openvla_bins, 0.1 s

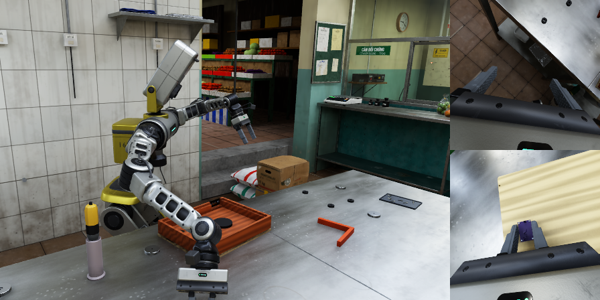R -53 380 754, -5 89 -46, -100 -3 4, 27. L 120 -54 1744, 44 90 2, -40 22 -89, 110. Base. Camera 587, 2 -97 -25

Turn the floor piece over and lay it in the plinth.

130 121 129 133 129 123 2 128 128 128 128 128 128 255 128 128 128
